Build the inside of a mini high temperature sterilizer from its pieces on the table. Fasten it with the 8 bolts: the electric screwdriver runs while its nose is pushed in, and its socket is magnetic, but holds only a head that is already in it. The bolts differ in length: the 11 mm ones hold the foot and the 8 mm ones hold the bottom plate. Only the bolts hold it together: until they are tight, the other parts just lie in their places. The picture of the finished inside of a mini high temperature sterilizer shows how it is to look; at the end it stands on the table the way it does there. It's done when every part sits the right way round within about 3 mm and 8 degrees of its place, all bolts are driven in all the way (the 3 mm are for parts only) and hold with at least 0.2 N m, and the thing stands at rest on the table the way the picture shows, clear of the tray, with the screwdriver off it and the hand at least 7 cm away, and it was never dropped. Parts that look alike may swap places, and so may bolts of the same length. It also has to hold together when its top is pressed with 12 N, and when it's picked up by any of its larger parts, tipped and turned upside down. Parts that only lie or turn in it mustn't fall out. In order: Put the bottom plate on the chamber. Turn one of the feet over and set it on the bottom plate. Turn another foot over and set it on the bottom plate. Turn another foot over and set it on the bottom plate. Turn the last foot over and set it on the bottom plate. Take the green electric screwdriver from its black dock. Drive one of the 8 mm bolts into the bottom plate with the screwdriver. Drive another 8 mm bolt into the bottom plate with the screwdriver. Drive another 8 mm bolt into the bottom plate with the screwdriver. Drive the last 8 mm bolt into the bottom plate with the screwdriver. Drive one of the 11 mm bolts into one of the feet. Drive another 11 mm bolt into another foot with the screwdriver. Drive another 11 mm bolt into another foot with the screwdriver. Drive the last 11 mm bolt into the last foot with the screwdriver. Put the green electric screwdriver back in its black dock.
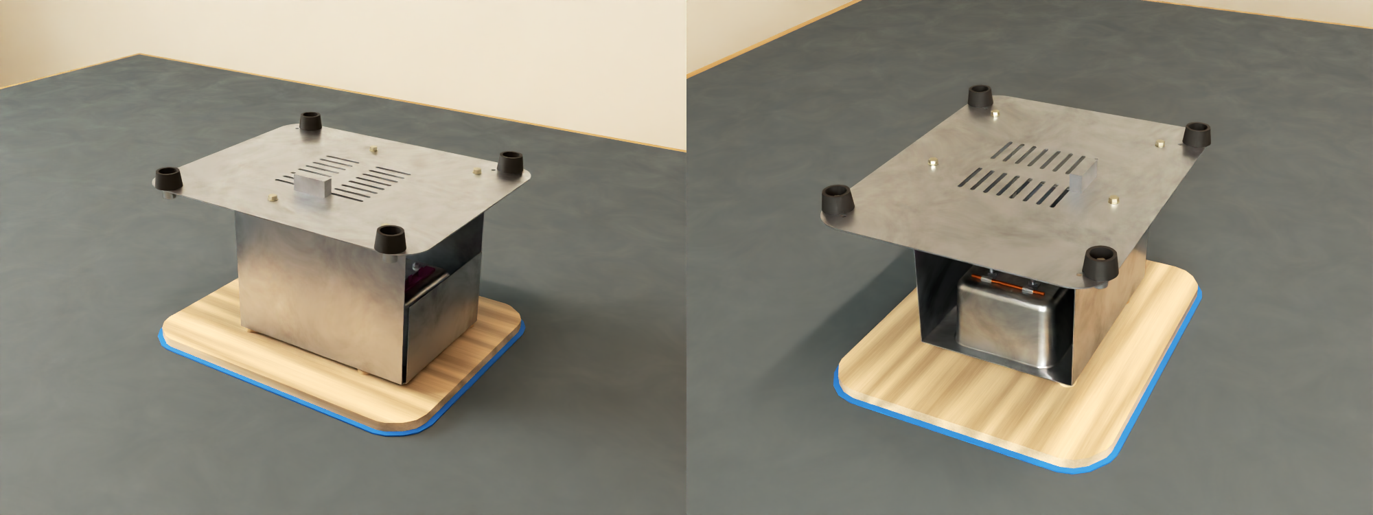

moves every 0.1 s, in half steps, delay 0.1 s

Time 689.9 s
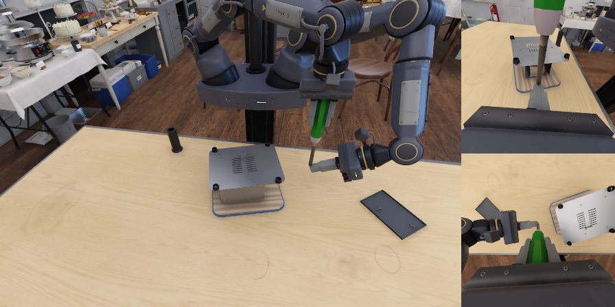C541 R548592376500600500405500530027e502526439 L549632376413544522525500597000e603542408

R499496504500456500500
R501498502500428500500
R501498502500432500500
R499498502500458500500
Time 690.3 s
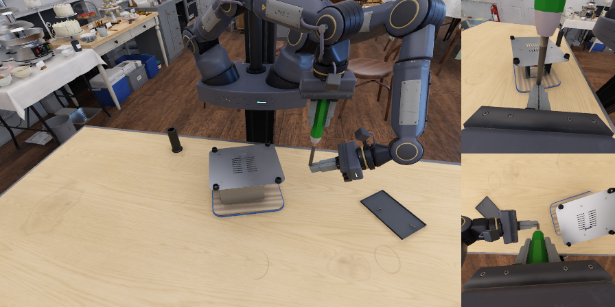C541 R549592376499600500400499501027e502526439 L549632376413544522525500597000e603542408

hold
hold
hold
hold
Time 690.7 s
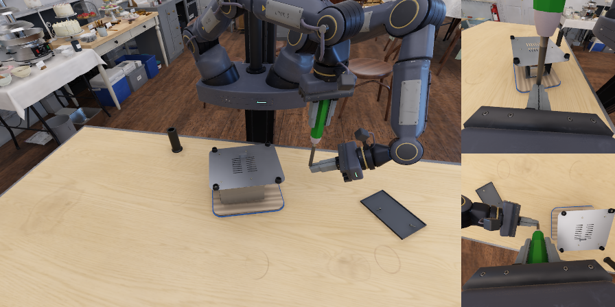C541 R549592376499600500401499489027e501526439 L549632376413544522525500597001e603542408

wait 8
L499498502500500500514
L499498502500500500506
hold
R499494502
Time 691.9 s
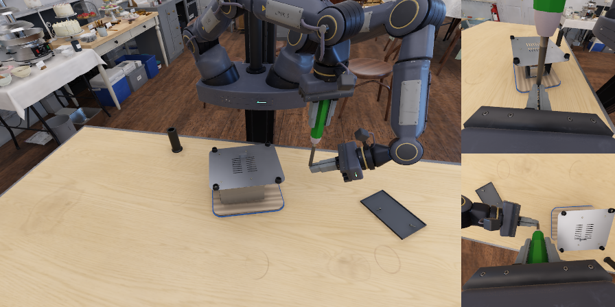C541 R549593376499600500401499489027e501527439 L549632376413544522525500597013e603542408

R499488504
R499480504
R497472505
R497468505
